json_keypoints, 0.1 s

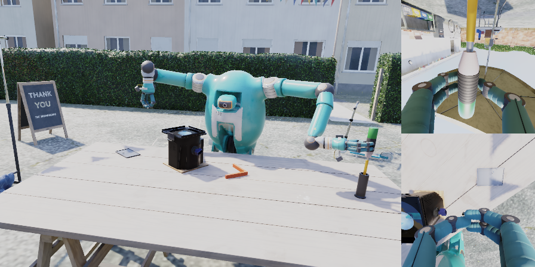R 393 -390 299, 0 0 -100, -35 -94 0, 0, tips 0 -4 128, 12 3 129, -12 4 130. L 371 743 247, 6 99 13, -100 6 1, 29, tips 0 23 145, 12 -23 146, -12 -23 146. Base. Camera 1732 549 587, -88 -40 -26, -42 91 3
{"right": {"points": [393.7, -389.3, 418.5, 396.9, -380.2, 298.5, 389.9, -398.9, 298.6], "thumb": [0.0, -3.8, 128.1], "index": [11.5, 2.7, 129.2], "middle": [-11.5, 3.6, 130.0]}, "left": {"points": [363.9, 624.0, 231.6, 346.6, 744.2, 247.3, 395.6, 741.3, 247.0], "thumb": [0.0, 23.0, 144.8], "index": [11.5, -23.0, 145.7], "middle": [-11.5, -23.3, 146.0]}, "base": [0.0, 0.0, 0.000]}

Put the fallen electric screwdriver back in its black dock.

{"right": {"points": [393.5, -389.7, 418.5, 396.8, -380.5, 298.5, 389.7, -399.2, 298.6], "thumb": [0.0, -2.1, 126.2], "index": [11.5, 1.2, 128.3], "middle": [-11.5, 1.4, 128.6]}, "left": {"points": [362.7, 624.0, 207.8, 352.7, 743.9, 223.2, 387.1, 741.8, 223.0], "thumb": [0.0, 1.4, 135.7], "index": [11.5, -5.3, 139.0], "middle": [-11.5, -6.5, 140.8]}}
